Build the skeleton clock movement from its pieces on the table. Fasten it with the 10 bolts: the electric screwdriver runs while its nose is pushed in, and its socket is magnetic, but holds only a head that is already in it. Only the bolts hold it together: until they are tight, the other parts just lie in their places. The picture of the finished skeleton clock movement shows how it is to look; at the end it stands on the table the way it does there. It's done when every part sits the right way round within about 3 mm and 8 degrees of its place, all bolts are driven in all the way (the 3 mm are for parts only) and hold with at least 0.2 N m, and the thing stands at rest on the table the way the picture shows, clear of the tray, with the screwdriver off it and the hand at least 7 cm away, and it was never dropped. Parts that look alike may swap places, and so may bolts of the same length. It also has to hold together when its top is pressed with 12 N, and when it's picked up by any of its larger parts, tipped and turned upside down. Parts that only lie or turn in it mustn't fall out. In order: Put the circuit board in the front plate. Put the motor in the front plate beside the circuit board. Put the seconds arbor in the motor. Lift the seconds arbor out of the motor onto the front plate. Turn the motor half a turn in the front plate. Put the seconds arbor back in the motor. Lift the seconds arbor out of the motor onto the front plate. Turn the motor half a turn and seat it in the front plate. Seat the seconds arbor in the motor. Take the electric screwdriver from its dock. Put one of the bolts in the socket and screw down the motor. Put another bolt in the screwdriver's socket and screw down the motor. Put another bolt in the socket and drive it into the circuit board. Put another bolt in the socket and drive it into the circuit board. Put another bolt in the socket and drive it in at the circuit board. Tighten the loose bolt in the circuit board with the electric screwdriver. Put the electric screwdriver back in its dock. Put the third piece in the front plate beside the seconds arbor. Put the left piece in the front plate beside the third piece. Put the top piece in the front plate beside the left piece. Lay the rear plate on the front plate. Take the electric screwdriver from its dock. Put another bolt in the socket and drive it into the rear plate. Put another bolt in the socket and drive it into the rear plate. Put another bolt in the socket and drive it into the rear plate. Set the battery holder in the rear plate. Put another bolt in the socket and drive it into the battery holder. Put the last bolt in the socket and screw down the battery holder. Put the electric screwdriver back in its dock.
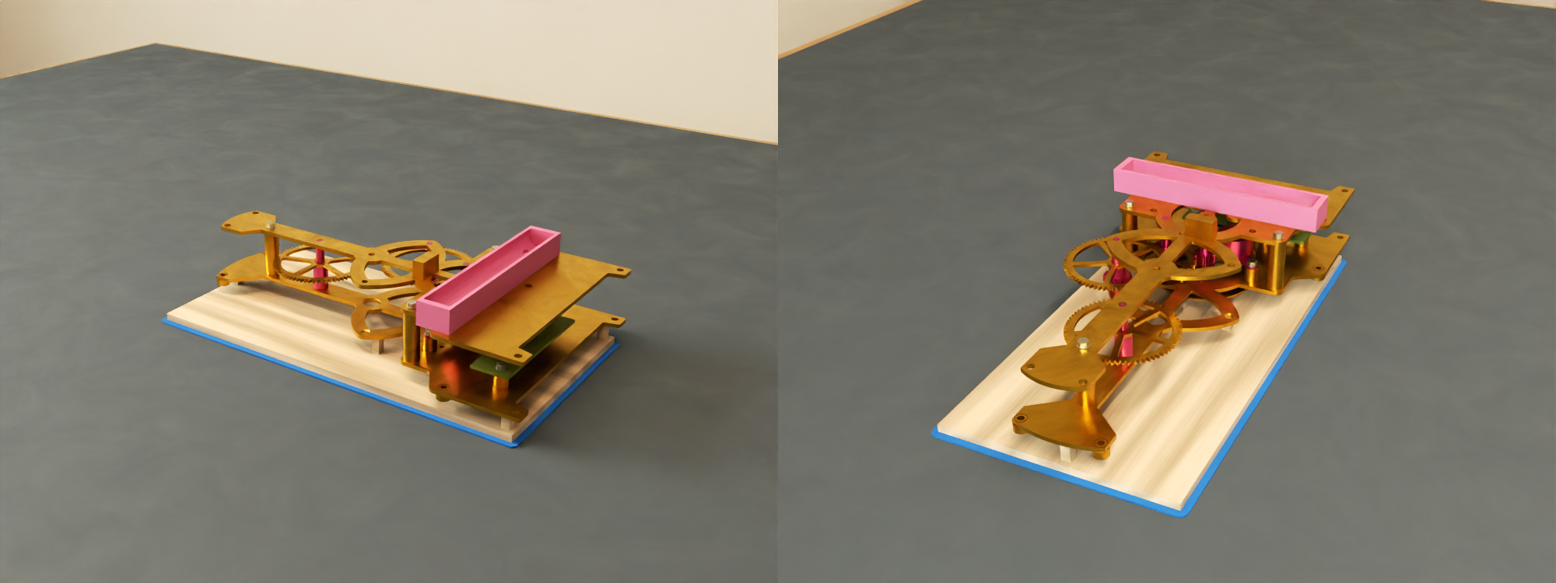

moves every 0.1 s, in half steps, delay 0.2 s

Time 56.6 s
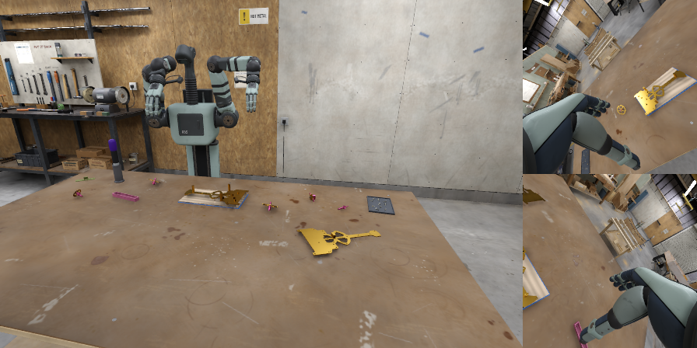C519 R396537542499600501497500400081t513490603i518589604m503589605r489590602e363500626 L487539583500600501503499600081t513510603i518411604m503411605r489410602e440489648

R497498503 L497498503
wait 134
R496502501
R482508502
R462518499
R438526496
R421532490
R412538490
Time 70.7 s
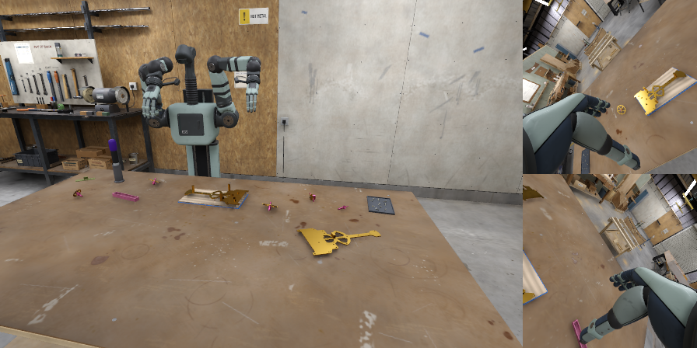C519 R389541541499600500497500400081t513490603i518589604m503589605r489590602e355499626 L487539583500600501503499600081t513510603i518411604m503411605r489410602e440489648

R409542493
R408542500
R410540510
R411542517
R411546523
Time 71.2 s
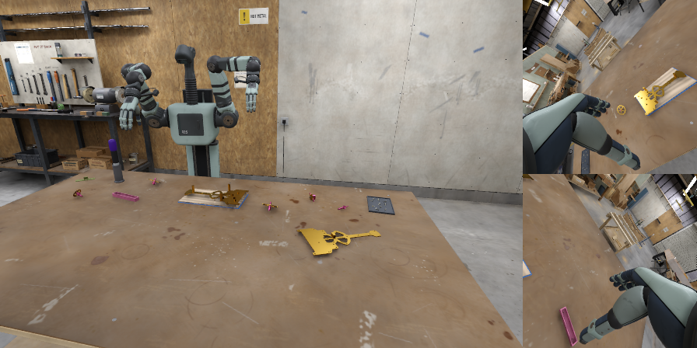C519 R365552540499600500498500400081t513490603i518589604m503589605r489590602e333500626 L487539583500600501503499600081t513510603i518411604m503411605r489410602e440489648

R413544524
R413540524e423522520
R411540529
R410544533
R413542536
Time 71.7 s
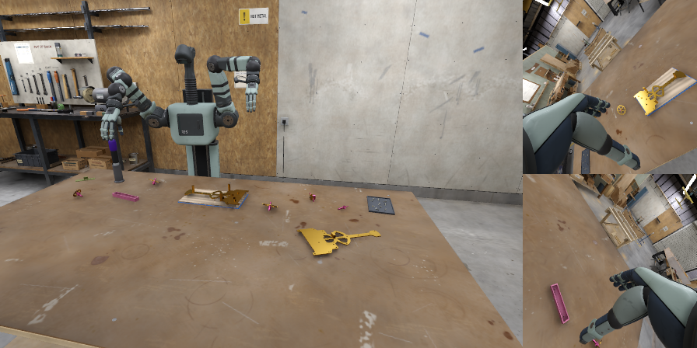C519 R341564546500600500498500400081t513490603i518589604m503589605r489590602e312504633 L487539583500600501503499600081t513510603i518411604m503411605r489410602e440489648

R417542537
R419542538
R422542538
R423542543e437552542
R427542547e432574542
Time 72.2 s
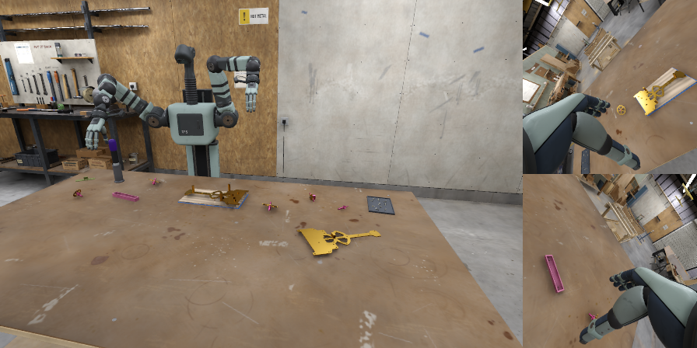C519 R318576556500600500498500400081t513490603i518589604m503589605r489590602e294514644 L486539583500600501503499600081t513510603i518411604m503411605r489410602e440489648

R425542550e427596544
R423538551e433612544
R425536552e446622539
R430534549
R447526543
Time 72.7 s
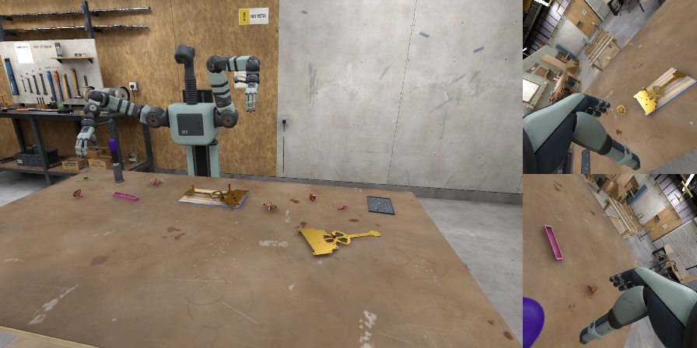C519 R296588571500600500498500400081t513490603i518589604m503589605r489590602e276541657 L486539583500600501503499600081t513510603i518411604m503411605r489410602e440490648

R464514535 L504500501
R472510529
R474510530e496546516
R470514532500500500500e498536526 Le499500499
R458518538e499530535
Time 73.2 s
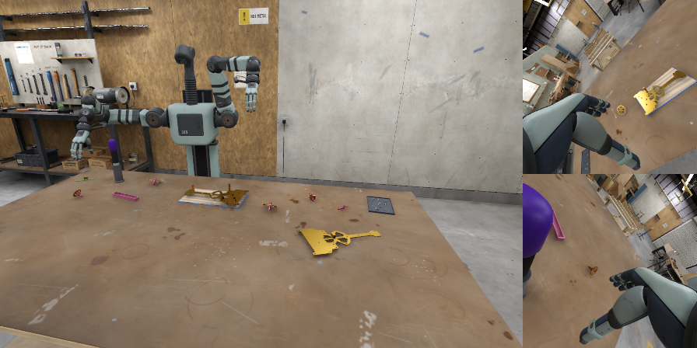C519 R287593579500600500498500400081t513490603i518589604m503589605r489590602e273561662 L486539582500600501503499600081t513510603i518411604m503411605r489410602e440489648

R449522545e499528544
R450516543
R460520542e504520540
R468514536
R475512529e503504528
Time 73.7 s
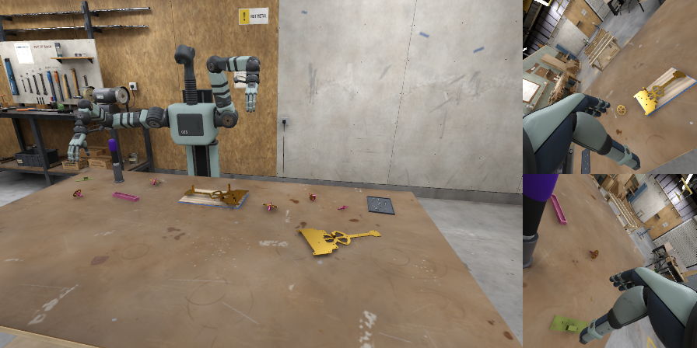C519 R275598589500600499498500400081t513490603i518589604m503589605r489590602e273568673 L486538583501600501503499600081t513510603i518411604m503411605r489410602e440490648

R483506517
hold
hold
hold
R503498503
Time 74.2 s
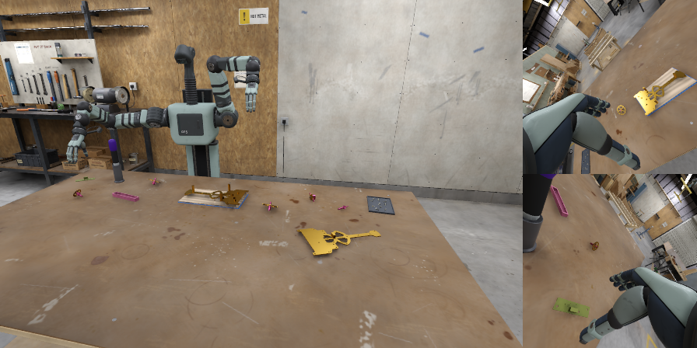C519 R271600593500600500498500400081t513490603i518589604m503589605r489590602e274569678 L486539582501600501503499600081t513510603i518411604m503411605r489410602e440490648

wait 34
Ri499500500m500492500r500497501
Ri497500500m500471494r500480500
Ri496500500m501454476r501451484
Ri496500500m502459464r502450462
Rm502478468r502469457
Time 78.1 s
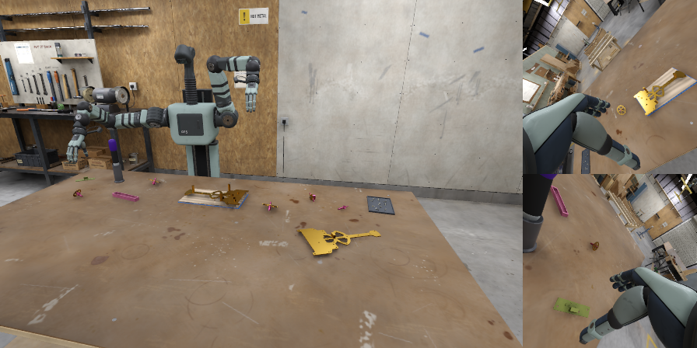C519 R271600593500600500498500400072t513490603i515589604m503558597r490564601e274570678 L486539583501600501503499600081t513510603i518411604m503411605r489410602e440490648

Rr501492474
Rm500498493r501499490
Rm500500496r500500495
Rm500500497
hold
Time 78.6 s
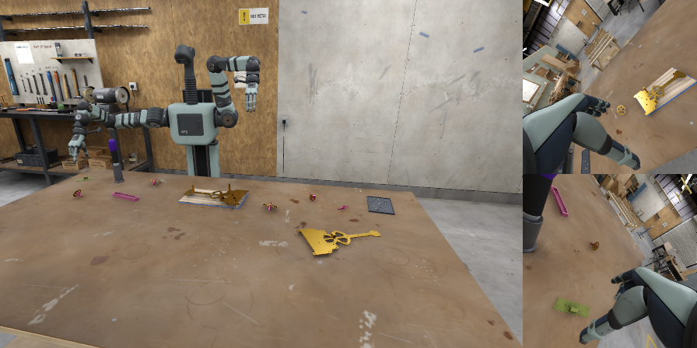C519 R271600593500600500498500400061t513489603i513589604m505536565r492533559e274570678 L486539583501600501503499600081t513510603i518411604m503411605r489410602e440490648

hold
R501502501500496500500t500503501i500493502
R501512501500484500500t500506501i500489501e499490507
R500524503500472500500t500509501i500487501 Le500500500
R501534504500458500500t500510501i500489500
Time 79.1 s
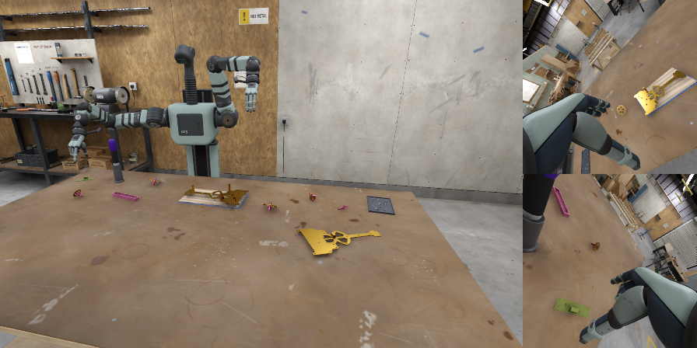C519 R271603593500600500506500400052t513494604i513579605m505536563r491533556e274569678 L486539583501600501503499600081t513510603i518411604m503411605r489410602e440490648

R501538501499454501500t500511500i500490500
R500540503499458501500t500511500i500490500
R500534503499470501500t500510500i500489500
R503526503500486500500t500510500i500489500
R504518501t500509500i500495500
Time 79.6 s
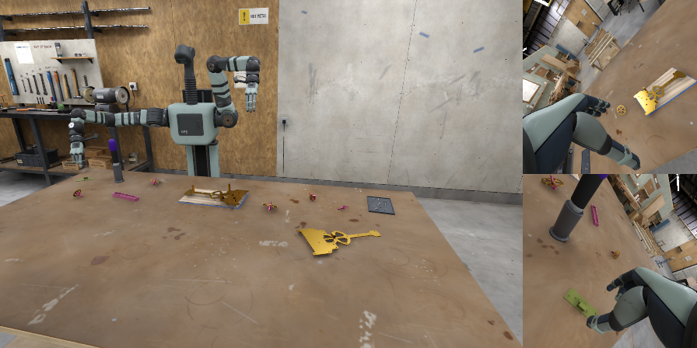C519 R271612594500600499538500408030t513508605i513565605m505536563r491533556e274567678 L486539582501600501503499600081t513510603i518411604m503411605r489410602e440489648

Rt500509500i500495500
Rt500509500i500496500
R501498501t500507499i501489498m500500499r500500499
Rt501519494i503478492m500500498r500500497
Rt500501500i500501500m500501500r500501500
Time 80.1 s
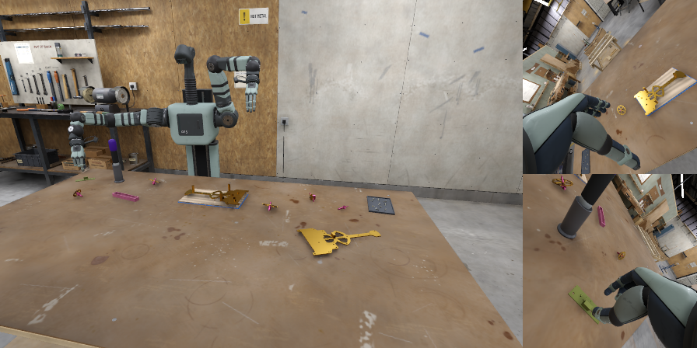C519 R271614594500600500539500408011t513522605i513554605m505536562r491533556e274567678 L486539583501600501503499600081t513510603i518411604m503411605r489410602e440489648

Ri499509502m500500501r500500501
hold
hold
hold
hold
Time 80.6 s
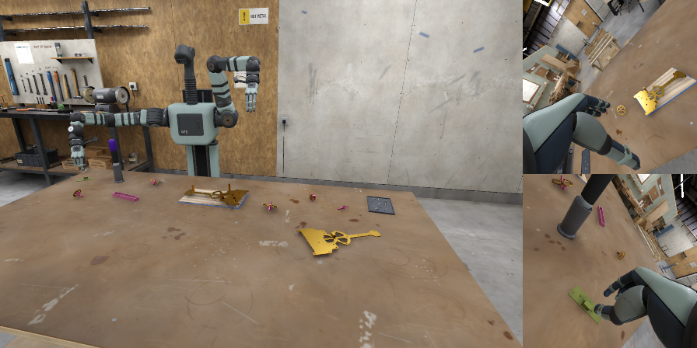C519 R271615594500600500539500408011t513523605i513555605m505536563r491533556e274567678 L486539583501600501503499600081t513510603i518411604m503411605r489410602e440489648

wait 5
R501502501
R501518501
R503532503500498503500
R503532503
R504524501
R504512501
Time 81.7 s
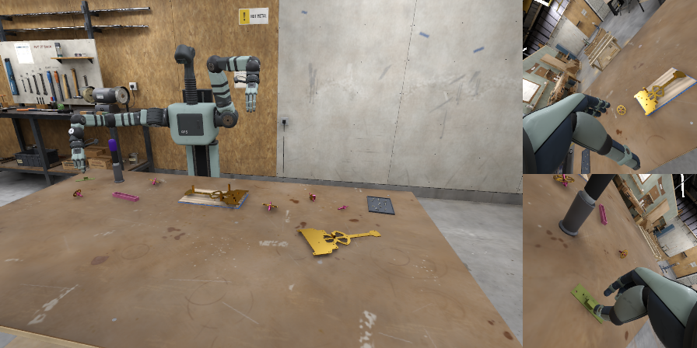C519 R271619594499600500540500408011t513523605i513555605m505536563r491533556e274568678 L486539583501600501503499600081t513510603i518411604m503411605r489410602e440489648

R503504503
hold
hold
hold
hold
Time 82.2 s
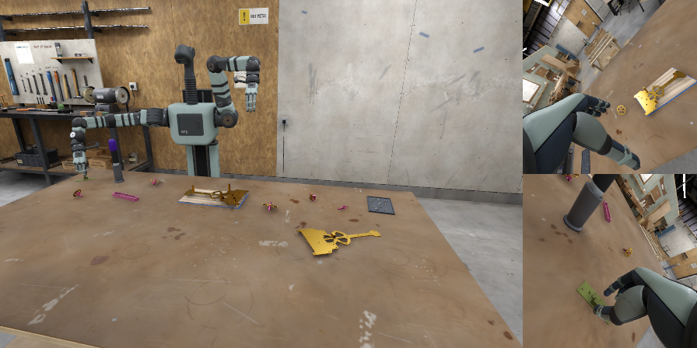C519 R271622594499600500540500408011t513523605i513555605m505536563r491533556e274568679 L486539583501600501503499600081t513510603i518411604m503411605r489410602e440489648

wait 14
R501504501
R500512500
R500516500
R501514501
R501508501
hold
hold
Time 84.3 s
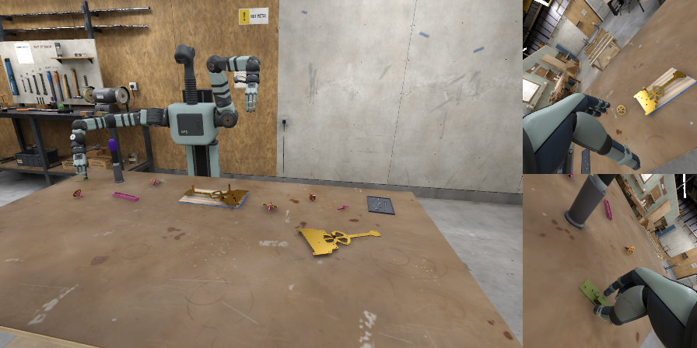C519 R271626593499600500540500408011t513523605i513555605m505536563r491533556e274568678 L486539583501600501503499600081t513510603i518411604m503411605r489410602e440489648

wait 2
Rt500504500i500498501
Rt500506500i500497501
Rt500506500i500496500
Rt500505500i501493500
Rt500505500i501494500
Rt500505500i501494500
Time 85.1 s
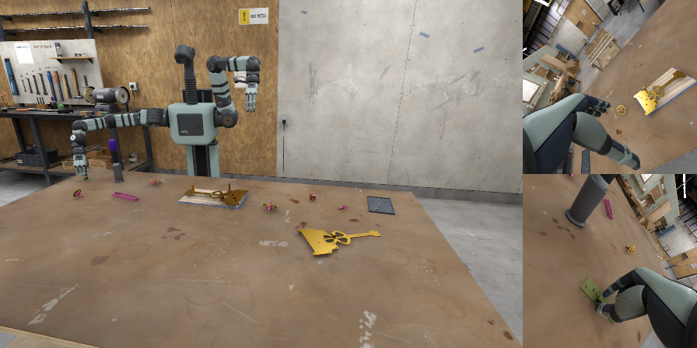C519 R271626593499600500540500408002t513529605i513551606m505536562r491533556e274568679 L486539583501600501503499600081t513510603i518411604m503411605r489410602e440489648

Rt500503499i500496499
Rt500505498i500493498m500500499r500500499
Rt500508497i501491497m500500497r500500497
hold
Rt501509497m500500497r500500497
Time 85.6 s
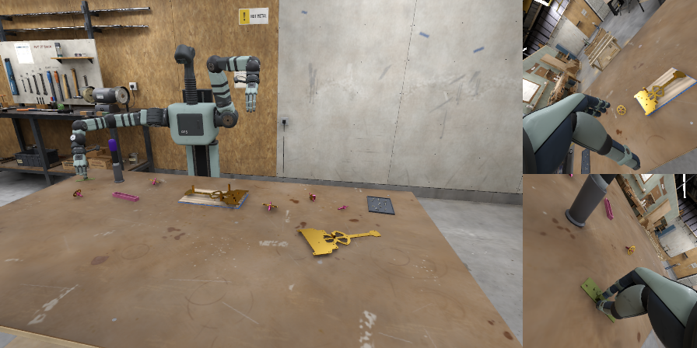C519 R271626593499600500540500408000t513531605i513547606m505536562r491534555e274568679 L486539583501600501503499600081t513510603i518411604m503411605r489410602e440489648

Ri501491497m500500497
Rt501508498r500500498
Rm500500497r500500498
Rr500500498
R501496501m500500498r500501498
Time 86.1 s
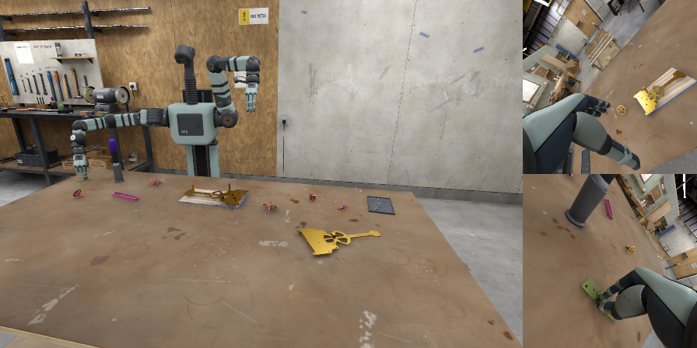C519 R271626593499600500540500408000t513531605i513547606m505537557r491534551e274568679 L486539583501600501503499600081t513510603i518411604m503411605r489410602e440489648

R500490503m500501498
R500484503r500501499
R500478503r500501499
R501470501
R503466503
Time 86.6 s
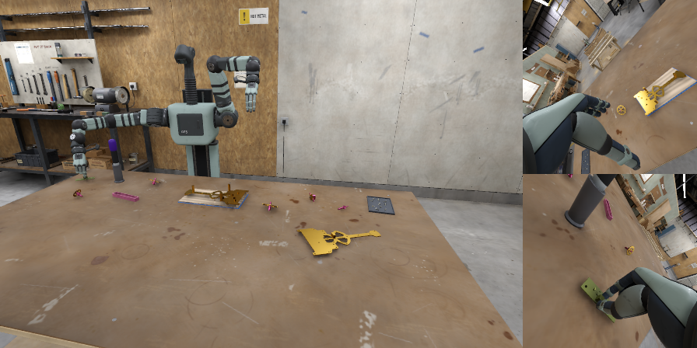C519 R271624594499600500540500408000t513531605i513547606m505538554r491535549e274568679 L486539583501600501503499600081t513510603i518411604m503411605r489410602e440489648

R501464501
R501468501
R500476503
R501486501
hold
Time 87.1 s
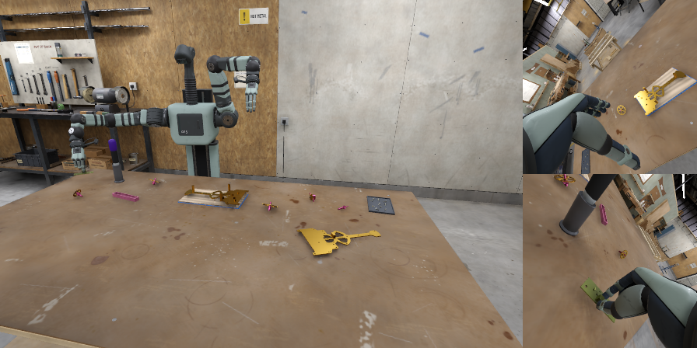C519 R271616594499600500540500408000t513531605i513547606m505538554r491535548e274567678 L486539583501600501503499600081t513510603i518411604m503411605r489410602e440489648

R501498501
hold
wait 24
Rt501509497
hold
hold
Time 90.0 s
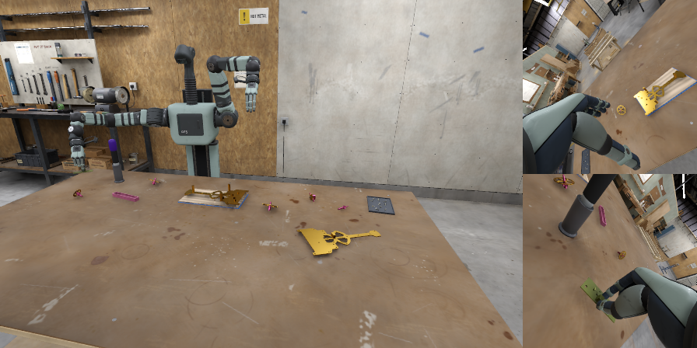C519 R271615594499600500540500408000t513531605i513547606m505538554r491535548e274567678 L486539583501600501503499600081t513510603i518411604m503411605r489410602e440489648

hold
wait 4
Re499490501
hold
Re500480503
Re499474504 Le499500499
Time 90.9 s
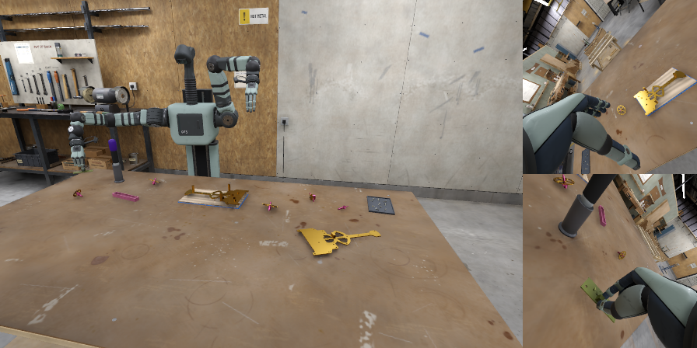C519 R270615594499600500540500408000t513531605i513547606m505538554r491535548e274566678 L486539583501600501503499600081t513510603i518411604m503411605r489410602e440490648

Re500474506
Re500482503
Re500478503
Re500478503 Le500506503
Re501476501
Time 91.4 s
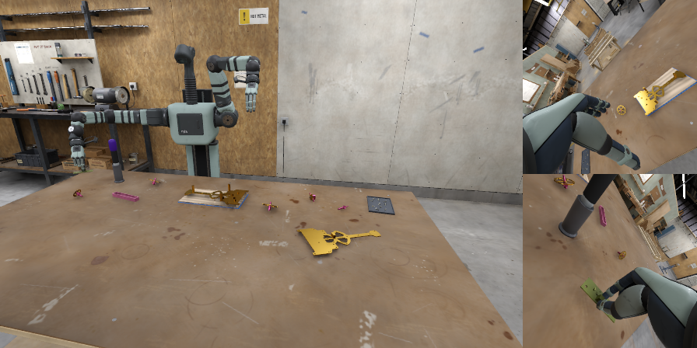C519 R271615594499600500540500408000t513531605i513547606m505538554r491535548e274560679 L486538583500600501503499600081t513510603i518411604m503411605r489410602e440489647

Re501476501
Re501474501
Re503476500
Re503474500
Re504474499
